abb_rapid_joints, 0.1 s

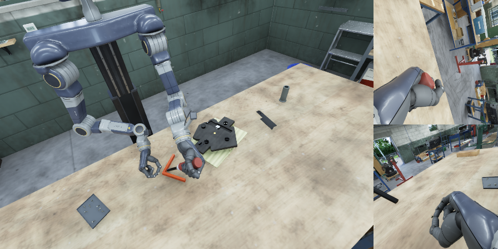R joints -51 -7 -1 86 -64 -65 155, 439 -39 99, 71 37 -59, 46 -89 0, 0, tips 18 39 106, 20 51 107, 7 45 63, -10 43 56, -22 42 51. L joints 1 26 -23 86 1 -46 131, 657 24 309, 68 -73 -8, -54 -57 63, 0, tips 36 -63 102, 19 -34 73, 5 -33 72, -9 -30 66, -21 -29 65. Torso joints 683. Base. Camera 941 -76 829, -67 30 -68, 50 86 -12
T_ROB_R: MoveAbsJ [-50.6,-7.1,-1.2,86.0,-64.1,-64.8,155.5], vmax, fine, tool0;
T_ROB_R: g_MoveTo 0.0;
T_ROB_R: Set_thumb [18.1,38.9,105.6];
T_ROB_R: Set_index [19.6,51.5,107.5];
T_ROB_R: Set_middle [6.5,45.0,62.6];
T_ROB_R: Set_ring [-9.7,42.5,56.0];
T_ROB_R: Set_little [-21.8,41.9,51.0];
T_ROB_L: MoveAbsJ [1.0,26.1,-23.3,85.8,0.5,-46.4,131.1], vmax, fine, tool0;
T_ROB_L: g_MoveTo 0.0;
T_ROB_L: Set_thumb [36.1,-63.3,102.3];
T_ROB_L: Set_index [19.5,-34.3,72.9];
T_ROB_L: Set_middle [5.4,-33.3,71.8];
T_ROB_L: Set_ring [-9.1,-29.6,66.4];
T_ROB_L: Set_little [-21.4,-28.7,65.0];
Set_torso [683.0];
Set_base [0.0,0.0,0.0];

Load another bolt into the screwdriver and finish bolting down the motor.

T_ROB_R: MoveAbsJ [-50.7,-6.7,-1.2,85.5,-64.7,-63.8,155.2], vmax, fine, tool0;
T_ROB_R: g_MoveTo 0.4;
T_ROB_R: Set_thumb [18.9,42.9,103.6];
T_ROB_R: Set_index [19.5,48.1,105.2];
T_ROB_R: Set_middle [6.6,44.2,63.2];
T_ROB_R: Set_ring [-9.8,42.4,56.0];
T_ROB_R: Set_little [-21.2,41.1,51.4];
T_ROB_L: MoveAbsJ [1.0,26.3,-23.3,86.0,0.7,-47.2,130.9], vmax, fine, tool0;
T_ROB_L: g_MoveTo 0.5;
T_ROB_L: Set_thumb [33.5,-66.4,101.5];
T_ROB_L: Set_index [21.7,-43.3,55.0];
T_ROB_L: Set_middle [5.8,-44.4,55.1];
T_ROB_L: Set_ring [-10.9,-43.4,53.8];
T_ROB_L: Set_little [-21.8,-39.5,47.6];
Set_base [-0.1,0.0,0.0];
